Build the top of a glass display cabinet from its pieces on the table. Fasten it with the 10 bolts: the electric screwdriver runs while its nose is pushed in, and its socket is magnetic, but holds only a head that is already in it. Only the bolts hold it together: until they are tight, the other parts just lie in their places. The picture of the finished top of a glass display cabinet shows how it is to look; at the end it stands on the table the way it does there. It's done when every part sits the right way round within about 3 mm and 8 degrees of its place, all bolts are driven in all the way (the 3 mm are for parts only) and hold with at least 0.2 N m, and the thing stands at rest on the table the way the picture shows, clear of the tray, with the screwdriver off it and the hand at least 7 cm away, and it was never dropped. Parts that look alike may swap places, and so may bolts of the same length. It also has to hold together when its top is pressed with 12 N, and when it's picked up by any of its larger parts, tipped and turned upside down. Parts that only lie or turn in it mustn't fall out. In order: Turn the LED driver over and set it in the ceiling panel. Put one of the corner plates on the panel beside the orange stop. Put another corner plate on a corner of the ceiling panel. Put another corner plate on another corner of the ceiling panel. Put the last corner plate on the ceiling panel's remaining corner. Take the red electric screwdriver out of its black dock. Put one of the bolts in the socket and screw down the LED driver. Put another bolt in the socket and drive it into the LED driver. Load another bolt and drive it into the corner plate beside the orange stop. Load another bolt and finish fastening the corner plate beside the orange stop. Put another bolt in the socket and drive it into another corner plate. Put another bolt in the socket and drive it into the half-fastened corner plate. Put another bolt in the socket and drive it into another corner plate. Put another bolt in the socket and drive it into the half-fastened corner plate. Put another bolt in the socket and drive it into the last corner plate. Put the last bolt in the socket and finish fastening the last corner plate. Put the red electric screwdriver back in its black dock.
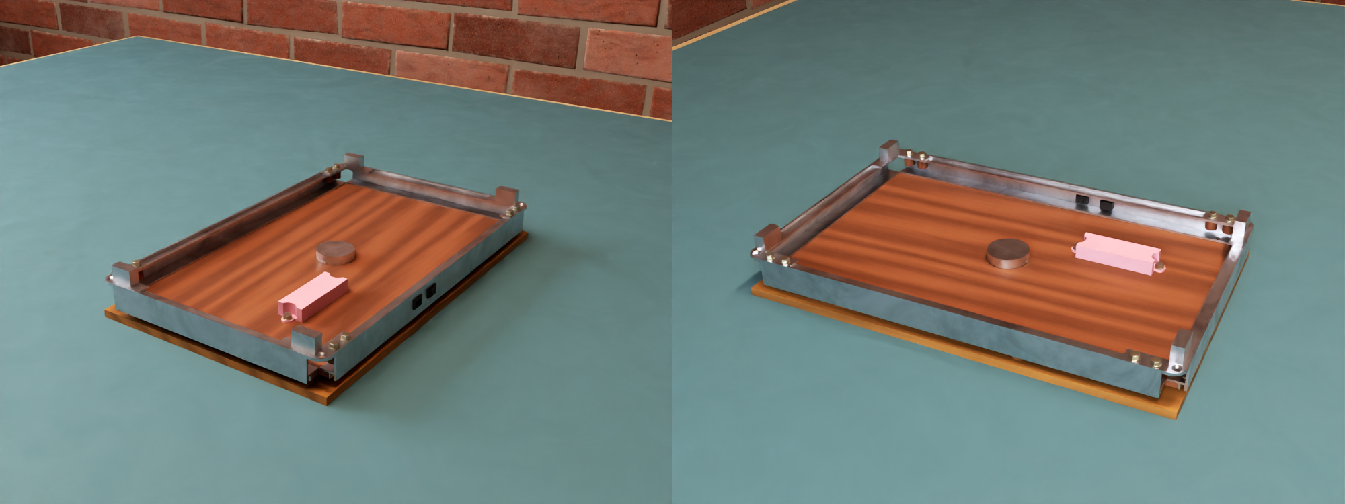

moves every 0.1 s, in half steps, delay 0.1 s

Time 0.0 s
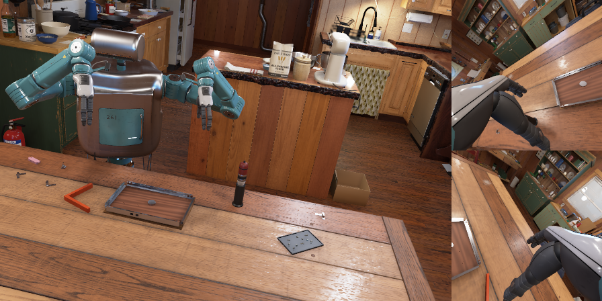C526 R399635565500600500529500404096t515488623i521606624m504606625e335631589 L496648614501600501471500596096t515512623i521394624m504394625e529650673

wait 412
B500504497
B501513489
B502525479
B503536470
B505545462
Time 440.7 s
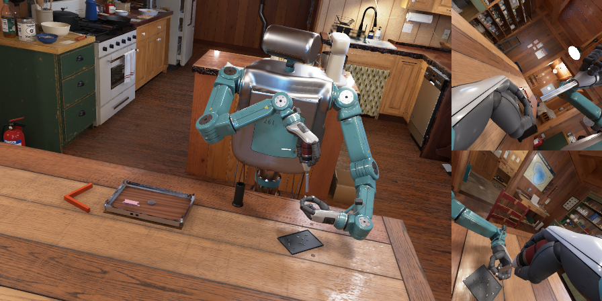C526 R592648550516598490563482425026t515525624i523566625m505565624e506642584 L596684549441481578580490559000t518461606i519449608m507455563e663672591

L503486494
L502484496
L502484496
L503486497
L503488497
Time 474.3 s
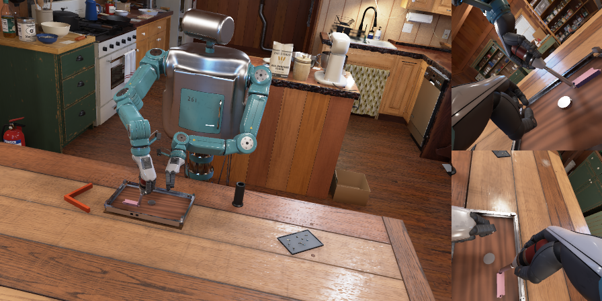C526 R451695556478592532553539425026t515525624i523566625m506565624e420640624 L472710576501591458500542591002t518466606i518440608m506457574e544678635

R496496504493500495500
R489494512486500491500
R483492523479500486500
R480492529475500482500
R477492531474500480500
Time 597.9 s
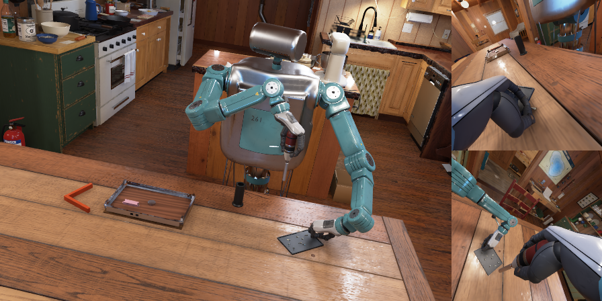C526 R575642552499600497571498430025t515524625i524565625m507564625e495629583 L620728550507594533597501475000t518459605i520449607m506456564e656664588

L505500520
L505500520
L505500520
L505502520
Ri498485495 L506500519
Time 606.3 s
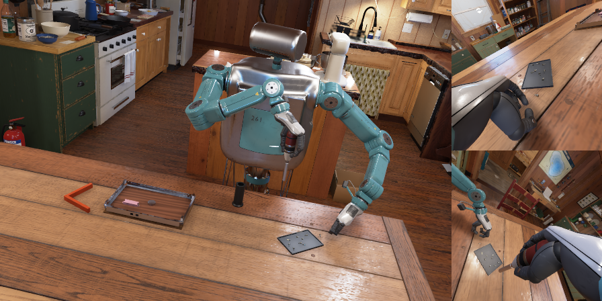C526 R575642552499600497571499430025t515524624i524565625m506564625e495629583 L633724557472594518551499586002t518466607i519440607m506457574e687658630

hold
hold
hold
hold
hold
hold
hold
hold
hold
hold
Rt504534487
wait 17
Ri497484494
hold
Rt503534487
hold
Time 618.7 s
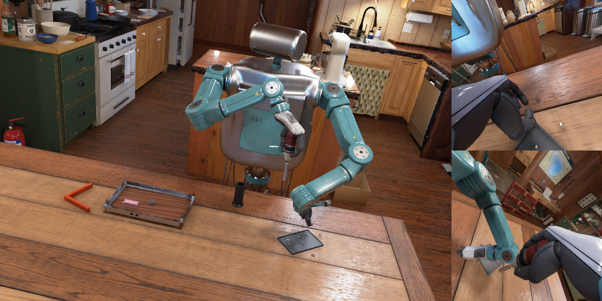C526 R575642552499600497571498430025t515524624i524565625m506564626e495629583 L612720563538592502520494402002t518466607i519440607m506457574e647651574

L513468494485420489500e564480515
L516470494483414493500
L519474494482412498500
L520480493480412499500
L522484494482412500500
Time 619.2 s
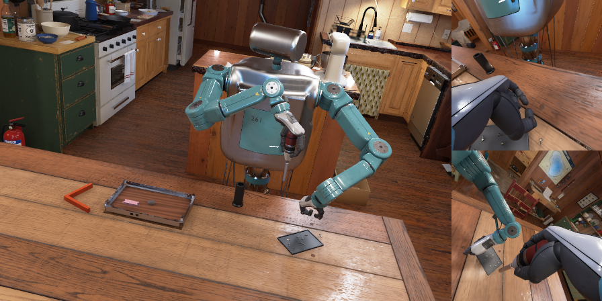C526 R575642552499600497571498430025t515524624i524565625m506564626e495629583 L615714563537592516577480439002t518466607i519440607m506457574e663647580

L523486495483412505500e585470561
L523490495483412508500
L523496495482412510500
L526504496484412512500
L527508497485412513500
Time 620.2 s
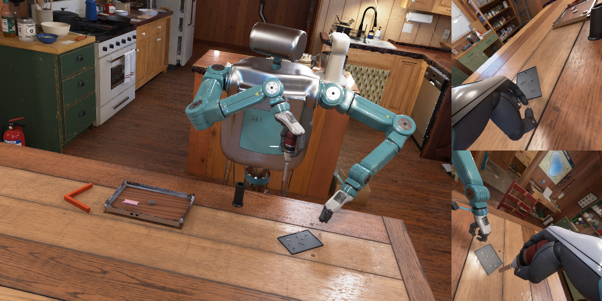C526 R575642552499600497571498430025t515524624i524565625m506564626e495629583 L626715561488598514561496579002t518466607i519440607m506457574e695632612

L524524505501438516500
L525528504501436516500e504524540
L524528505502440514500
L524526505504448513500
L515518502502464509500
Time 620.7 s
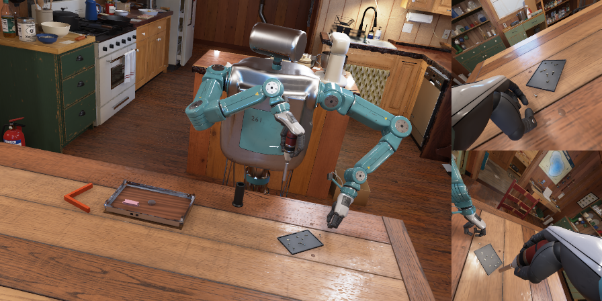C526 R575642552499600497571498430025t515524624i524565625m506564626e495629583 L631722563470595504511500599002t518466607i519440607m506457574e697636622

L507510502
L501504501500496500500
hold
L500500500
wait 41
Rm500485493
hold
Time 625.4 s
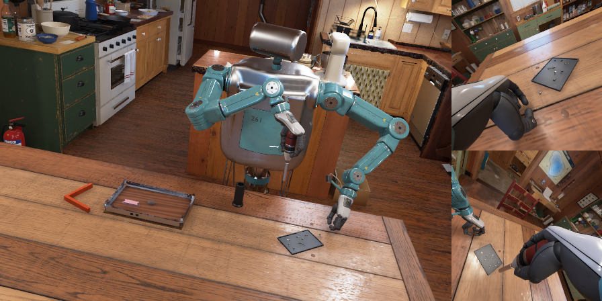C526 R575642552499600497571498430025t515524624i524565625m506564626e495629583 L632724563467594501500499600002t518466607i519440607m506457574e696639625

hold
Rm498486494
Rm498486494
hold
hold
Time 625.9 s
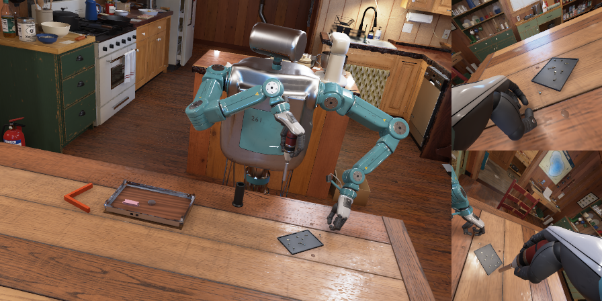C526 R575642552499600497571498430025t515524624i524565625m506564626e495629583 L632724563467594501500499600002t518466607i519440607m506457574e696639625

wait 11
Rm500485493
hold
hold
Rm498486494
Rm498486494
hold
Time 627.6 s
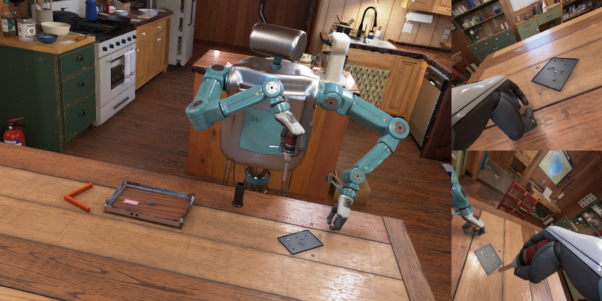C526 R575642552499600497571498430025t515524624i524565625m507564625e495629583 L632723563467594501500499600002t518466607i519440607m506457574e696639625

hold
Rm500485493
hold
hold
Rm499486494
hold
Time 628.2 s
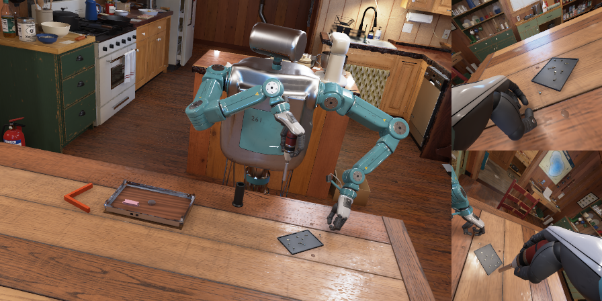C526 R575642552499600497571499430025t515524624i524565625m507564625e495629583 L632724563467594501500499600002t518466607i519440607m506457574e696639625

hold
hold
hold
hold
hold
hold
hold
hold
hold
hold
hold
hold
hold
hold
hold
hold
Rt504534487
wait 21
Ri497486495
hold
Rm498485493
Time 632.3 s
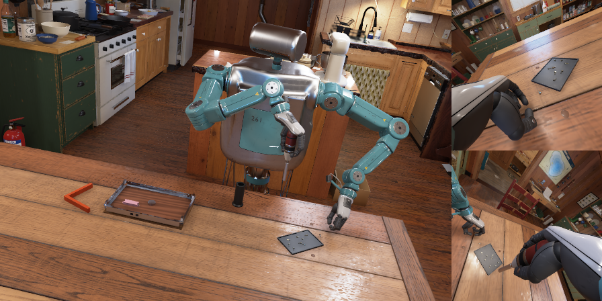C526 R575642552499600497571498430025t516524624i524565625m507564625e495629583 L632724563467594501500499600002t518466607i519440607m506457574e696639625

Ri498485495
Rt503535487
hold
hold
Rm500485493
L499490499500502500500
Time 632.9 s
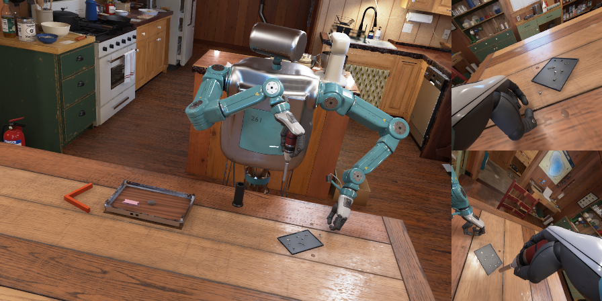C526 R575642552499600497571498430025t516524624i523565625m506564625e495629583 L632724563467594501500499600002t518466607i519440607m506457574e696639625

L494470497499510499500
L489458491497524497500t500494500i500504501
L482458484499544496500
L481468479497554494500i500505500
L483478481497552494500i501506500
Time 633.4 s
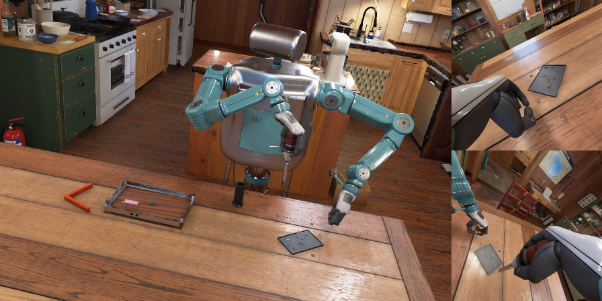C526 R575642552499600497571498430025t516524624i524565625m506564625e495629583 L630716560471595507522500597000t518461607i519443608m506457574e697633621

L484488485499548496500t500499500
Rt502535486 L485490487500546497500t500497500
L486494488500548497500t500500499i500502499
L486498488501552499500t500497497i500504497m500500498
L486500488501556501500t500496497i500505497m500500497
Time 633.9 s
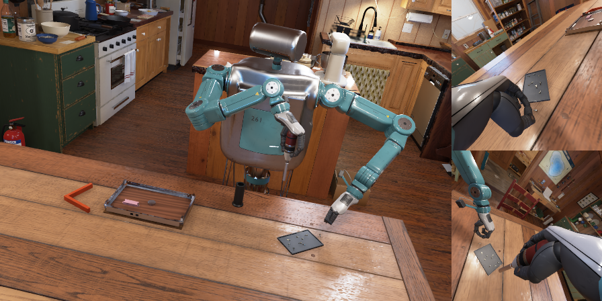C526 R575642552499600497571498430025t515524624i524565625m506564625e496629583 L626713557480596517562499579000t518460607i519448609m506456574e695632614

L485502487503562503500m500500497
L484508482503574503500i501504498m500500497
L483516481504584504500m500500497
L484522479505586506500m500500497e418554418
L484526479505582509500m500500497
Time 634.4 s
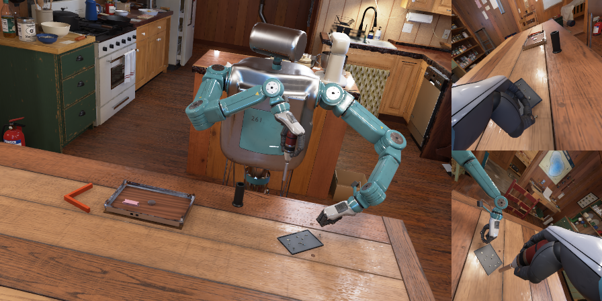C526 R575642552499600497571499430025t515524624i524565625m506564625e495629583 L623716552494595531598501518000t518459606i519448608m507456569e680648597

L484530479505576509500m500500497
L485532481504566507500m500500497
L487530482503556506500m500499498
L491524487501542504500
hold
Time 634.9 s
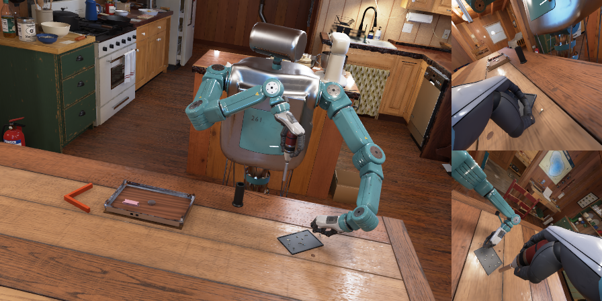C526 R575642552499600497571499430025t515524624i524565625m506564625e495629583 L620723547504594535593510463000t518459606i520448608m507456565e655654580

L501504499499506499500
hold
hold
hold
hold
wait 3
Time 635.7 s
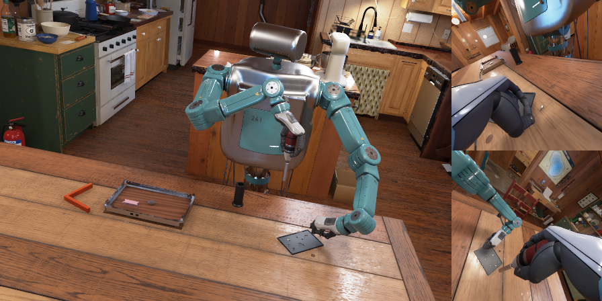C526 R575642552499600497571498430025t515524624i524565625m506564625e495629583 L620723547505594534592509461000t518459606i520448608m507455565e653654579

hold
hold
hold
hold
hold
hold
hold
hold
hold
hold
hold
hold
hold
hold
hold
hold
hold
hold
hold
hold
Rt502535486
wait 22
L500502503
L501504504
L504506507
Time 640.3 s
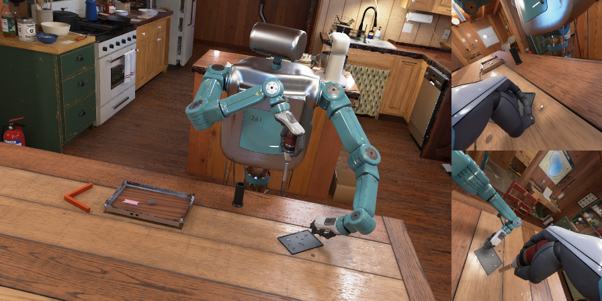C526 R575642552499600497571498430025t515524624i524565625m506564625e495629583 L620724547505594534592509461000t518459606i520448608m507455565e653654579

L502508509
L502508509
L502508509
L503508506
L503508503
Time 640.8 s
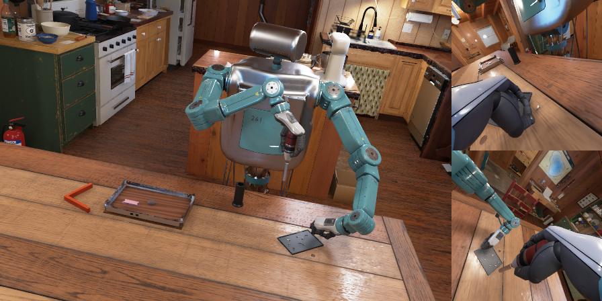C526 R575642552499600497571498430025t515524624i524565625m506564625e495629583 L621726549506594534592509461000t518459606i520448608m507455565e655655580

L503508503
L500506503
L499504501
L500504500
L500504500
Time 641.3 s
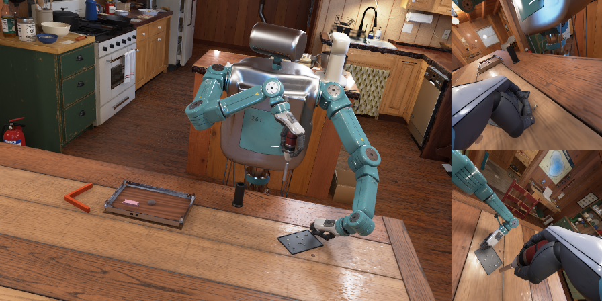C526 R575642552499600497571499430025t515524624i524565625m506564625e495629583 L621727550505594534592509461000t518459606i520448608m507455565e654656581

L500504500
L500504500
hold
L500502500
L500502500
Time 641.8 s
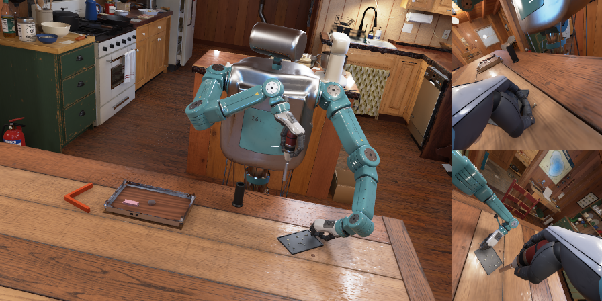C526 R575642552499600497571499430025t515524624i524565625m506564625e495629583 L621728550505594534592509461000t518459606i520448608m507455565e654656581

hold
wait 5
L501500501
L502500509
L505500514
L508500517
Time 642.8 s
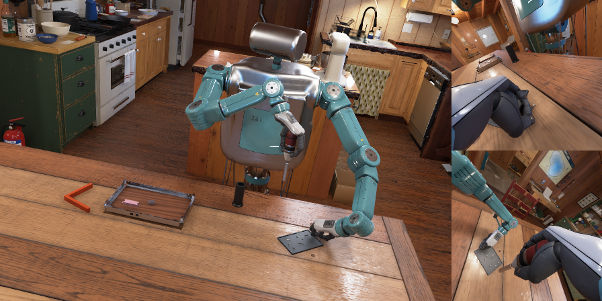C526 R575642552499600497571498430025t515524624i524565625m506564625e495629583 L621729551506594534592509461000t518459606i520448608m507455565e654656581

L509500516
L508500517
L508500517
L506500516
L506500513
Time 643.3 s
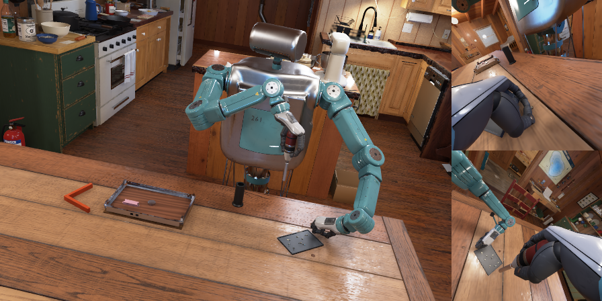C526 R575642552499600497571498430025t515524624i524565625m506564625e495629583 L623729555506594534592509461000t518459606i520448608m507455565e660657585

hold
L499496496
L491486475t500500499i500500499m500501503
L482480459499502496500t500504500i499495500m500501507
L475482455494506487500t500506501i499492500m500501508e461480463
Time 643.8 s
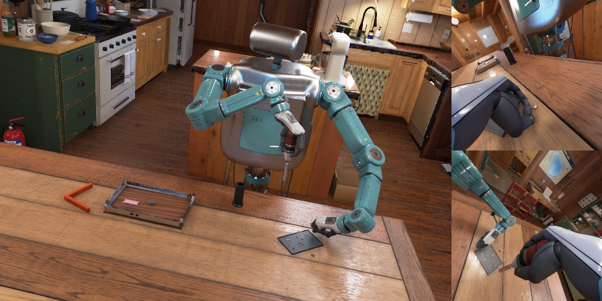C526 R576642552499600497571499430025t515524624i524565625m506564625e495629583 L622726552506594534592508461000t518461606i519447608m507456568e658656583

L478486461492508483500t500505501
L487488477494504487500
L496492493m500500502
L500496500
hold
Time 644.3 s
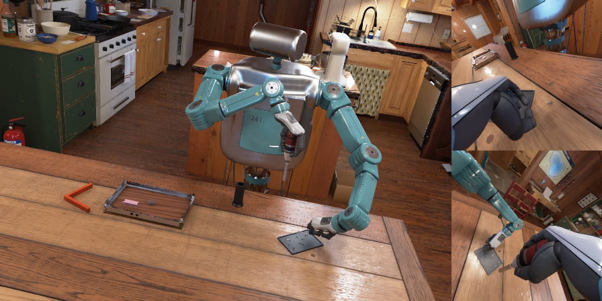C526 R576642552499600497571499430025t515524624i524565625m506564625e495629583 L620724547516594530590498457002t517466607i518440608m507457574e654653578

hold
hold
L500500500
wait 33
Rt503535486
hold
hold
hold
hold
hold
hold
hold
hold
hold
hold
hold
hold
hold
hold
hold
hold
hold
hold
hold
hold
hold
hold
hold
hold
hold
hold
hold
hold
hold
hold
hold
hold
Rm499485494
hold
hold
hold
hold
hold
hold
hold
hold
hold
hold
Rt503535487
hold
hold
hold
Rt503534487
hold
hold
hold
L501500501500502500500
L504500507500504500500
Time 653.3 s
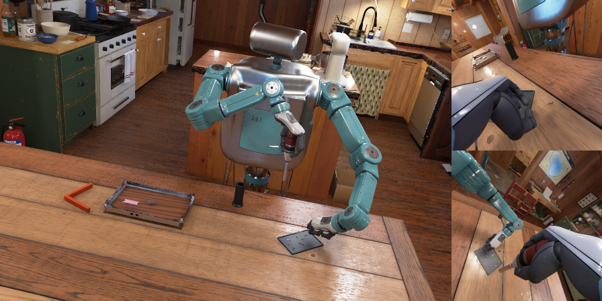C526 R575642552499600497571499430025t515524624i524565625m506564625e495629583 L620724546516594530590498457002t517466607i518440608m507457575e654653578

L504502510500506500500
L505502512500506500500
L505502512500508500500
L505504512500508500500
L505504512500506500500
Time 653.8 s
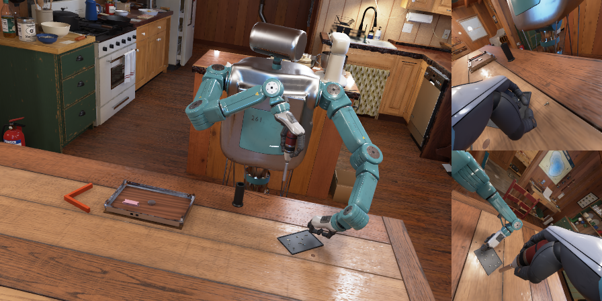C526 R575642552499600497571498430025t515524624i524565625m506564625e495629583 L621724549517594529588498453002t517466607i518440608m507457575e655653579

L504502510500506500500
L504502510500506500500
L504502510501506501500
L504504510501506501500
L504504510500506500500
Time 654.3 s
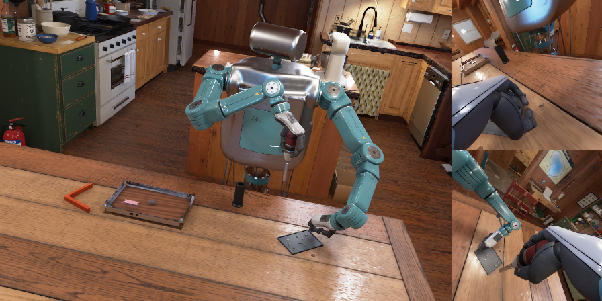C526 R575642552499600497571498430025t515524624i524565625m506564625e495629583 L622725551519594528585499448002t517466607i518440608m507457575e657653580

L504504510500506500500
L507504510500506500500
L505504512500506500500
L504504510500506500500
L504504507500506500500
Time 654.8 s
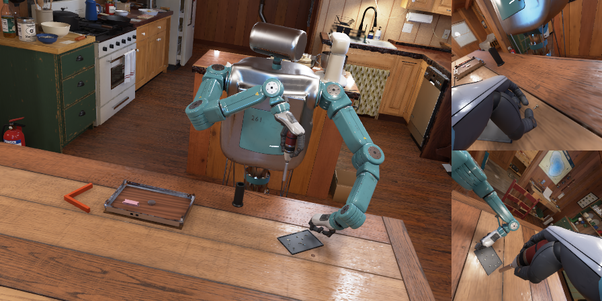C526 R575642552499600497571498430025t515524624i524565625m506564625e495629583 L623726554520594527582499443002t517466607i518440608m507457575e658654582

L503504506500506500500
L503504506
L503504506500504500500
Rt502534487 L503504506
L501504504500502500500
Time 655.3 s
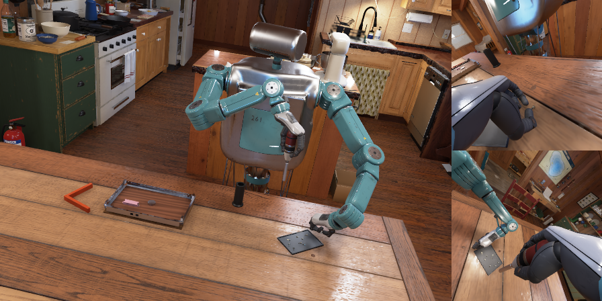C526 R575642552499600497571499430025t515524624i524565625m506564625e495629583 L624727556521594526580499439002t517466607i518440608m507457575e658654582

L501504501
L501504501
Rt503534487i498486495 L499504501
L499504501500502500500
L500506500
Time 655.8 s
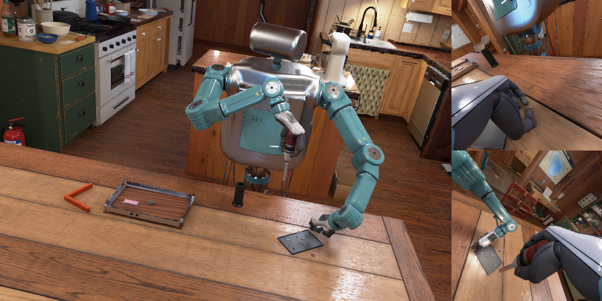C526 R575642552499600497571499430025t515524624i524565625m506564625e495629583 L624728556521594526579499439002t517466607i518440608m507457575e658655582

hold
L500504500
L500504500
L500506500
L500500500
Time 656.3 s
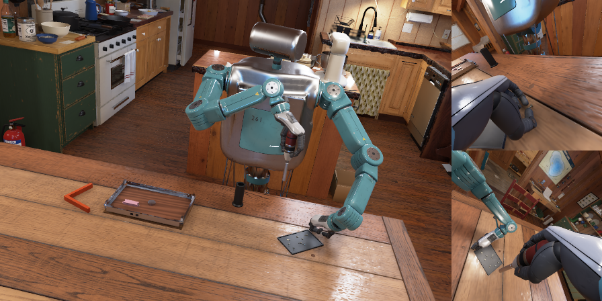C526 R575642552499600497571498430025t515524624i524565625m506564625e495629583 L624729556522594526578499438002t518465606i518440608m507457575e657655582

hold
hold
L501500501
hold
Lt500501500
hold
hold
L501502501
L501504501
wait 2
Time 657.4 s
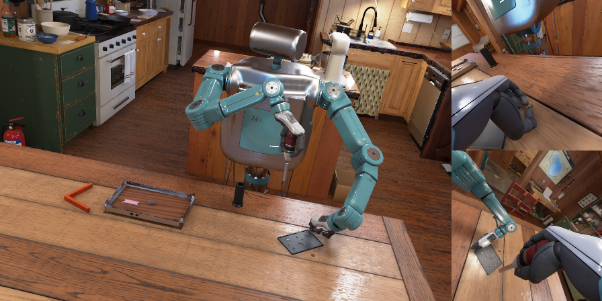C526 R575642552499600497571498430025t515524624i524565625m506564625e495629583 L624729556521594526578499438002t518466606i518441607m507457575e658655582

Li499500500
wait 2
Lt500496500i500504500
hold
Li501505500
Lt500498500i501504500
L500502500i501504500
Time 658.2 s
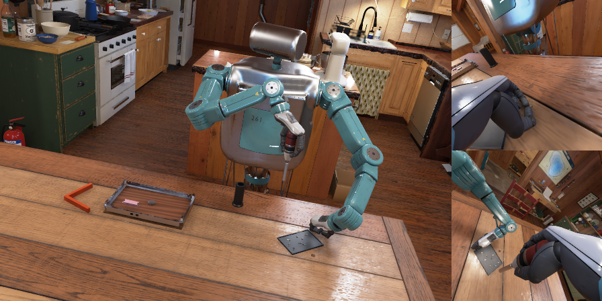C526 R575642552499600497571498430025t515524624i524565625m506564625e495629583 L624729556522594526578499438000t518462606i519446607m507457575e658655582

Rm500485493 Lt500498500i500504500
Lt500497500
hold
Lt500500499m500500499
Lt500498498i501503498m500500497
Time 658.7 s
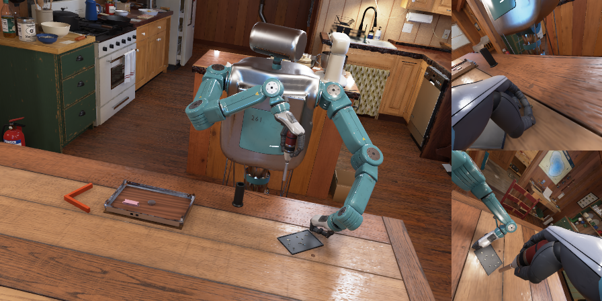C526 R575642552499600497571498430025t515524624i524565625m507564625e495629583 L624729556522594526578499438000t518461606i519448608m507457574e658655582

Lt500496497i501505497
Lm500500497
Lt501495498m500500497
L500498500m500500497
L497494497m500500497
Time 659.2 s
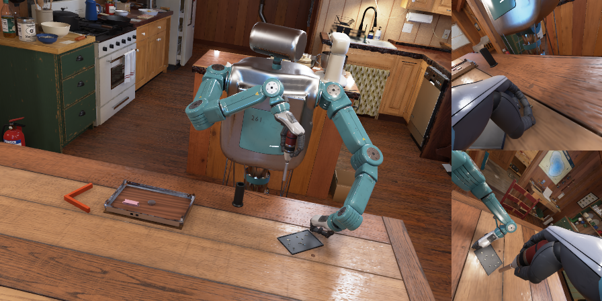C526 R575642552499600497571498430025t515524624i524565625m507564625e495629583 L624729556522594526578499438000t518461606i519449607m507457570e657655582

L496486493t500495498m500500497
L492480491i501505497m500500497
L492476491m500500497
L492478491m500500497
L495484494
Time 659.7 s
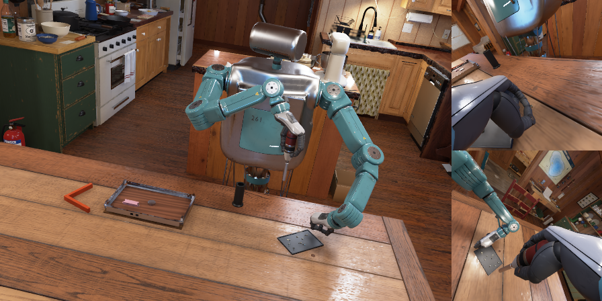C526 R575642552499600497571498430025t515524624i524565625m507564625e495629583 L623725555522594526578499438000t518461606i519448608m507456565e657654581

Lm500499498
Rt504535486
hold
hold
hold
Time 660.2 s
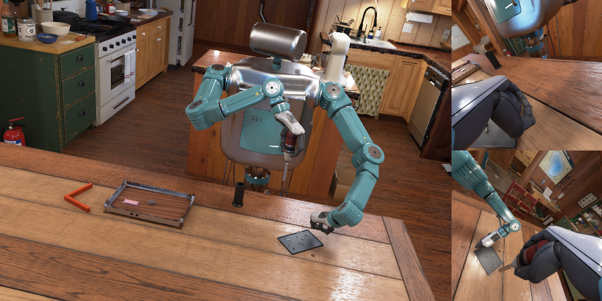C526 R575642552499600497571498430025t515524624i524565625m507564625e495629583 L622724554522594526578499438000t518461606i519448608m507455563e657653581

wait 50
Li501506496
hold
hold
hold
hold
hold
hold
hold
hold
hold
hold
hold
hold
hold
hold
hold
hold
hold
Rt504535486
hold
hold
hold
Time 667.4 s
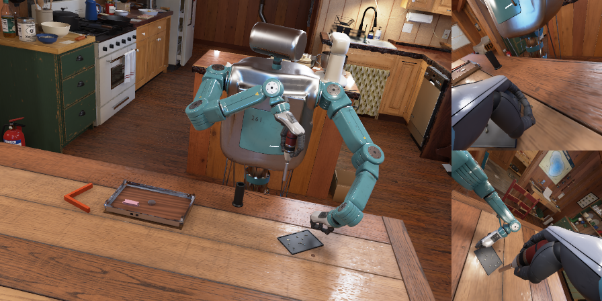C526 R575642552499600497571498430025t516524624i524565625m507564625e495629583 L622724554522594526578499438000t518461606i519448608m507455563e657653581

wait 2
R503502503497504494500 L494488500503496500500t500496498
R507508510492508483500 L486468499507490499500
R511514515489510475500 L473450500516480497500
R511518512490510477500 L456444499527468497500
R511522503492508483500 L444444497540456496500
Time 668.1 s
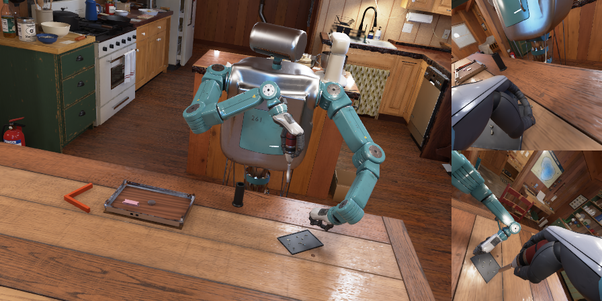C526 R577643553510599492567488427025t516524624i524565625m507564625e493635585 L619718554520592533583501444000t518461606i519448608m507455563e657652580

R513526496496504490500 L435448494550448498500
R512522495 L437450493557442500500
L442454493562440500500
L451458493566442502500
L456460494569446505500
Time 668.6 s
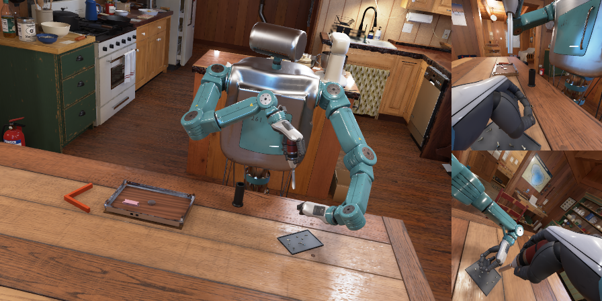C526 R580649553518598488563480425025t516524624i524565625m507564625e492641587 L601701554491562578599515499000t518461606i519449608m507455563e647655577

L461464492570450506500e500524518
L464468492570454506500
L466470495566460505500
L469472498561466504500
L472474499555472504500e523538549
